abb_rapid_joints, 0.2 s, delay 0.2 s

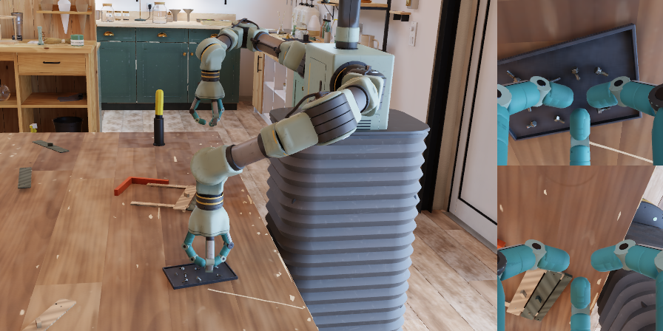R joints 114 62 -114 129 -113 97 52, 374 -291 174, 0 0 -100, -96 29 0, 22, tips 0 -19 133, 17 9 133, -16 10 133. L joints 96 63 -123 97 -111 72 -140, 455 422 16, 0 0 -100, -89 -46 0, 14, tips 0 15 133, 13 -8 133, -13 -8 133. Torso joints 321. Base. Camera 601 1644 644, -18 -94 -30, -98 17 4
T_ROB_R: MoveAbsJ [113.8,62.0,-114.2,129.2,-113.1,97.0,51.6], vmax, fine, tool0;
T_ROB_R: g_MoveTo 21.9;
T_ROB_R: Set_thumb [0.0,-18.9,132.6];
T_ROB_R: Set_index [16.5,9.5,132.7];
T_ROB_R: Set_middle [-16.1,9.7,132.6];
T_ROB_L: MoveAbsJ [95.5,62.8,-123.2,96.5,-110.9,72.2,-139.7], vmax, fine, tool0;
T_ROB_L: g_MoveTo 14.5;
T_ROB_L: Set_thumb [0.0,15.2,133.0];
T_ROB_L: Set_index [13.3,-7.8,132.9];
T_ROB_L: Set_middle [-13.0,-7.8,132.6];
Set_torso [320.6];
Set_base [0.0,0.0,0.0];

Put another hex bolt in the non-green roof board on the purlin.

T_ROB_R: g_MoveTo 22.0;
T_ROB_R: Set_index [17.0,10.1,132.7];
T_ROB_R: Set_middle [-16.8,9.3,131.9];
T_ROB_L: MoveAbsJ [94.6,61.7,-123.1,96.8,-111.2,71.5,-139.6], vmax, fine, tool0;
Set_base [0.1,-0.1,0.0];
